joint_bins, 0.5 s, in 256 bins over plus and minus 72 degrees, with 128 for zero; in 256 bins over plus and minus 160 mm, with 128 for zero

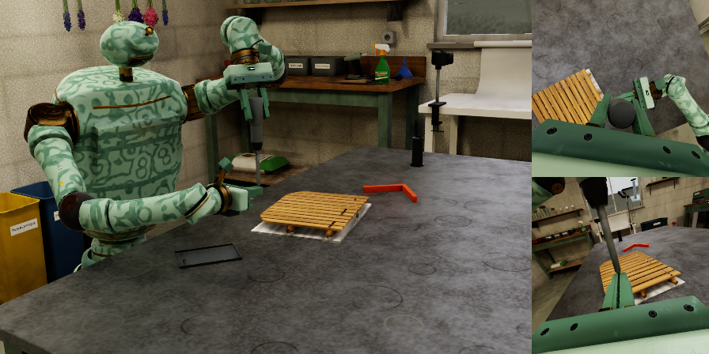R joints 71 17 -50 69 144 -72 125, 610 47 893, -9 99 -12, 100 9 0, 2. L joints 125 19 -74 82 126 -118 83, 615 55 1083, 39 -15 -91, -35 -94 0, 34. Torso joints 174. Base. Camera 1631 -921 1314, -69 68 -26, 71 71 -4

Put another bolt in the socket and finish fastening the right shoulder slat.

129 129 128 130 128 129 130 0 128 128 128 128 128 128 128 56 128 128 128 128
